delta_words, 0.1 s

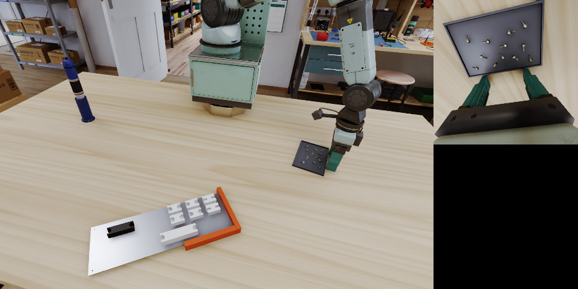R 385 470 544, 1 100 -1, 46 0 89, 70. Camera 1247, 2 61 79, 100 -3 0

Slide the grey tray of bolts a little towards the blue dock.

R left 2 up 8 tipaway 0
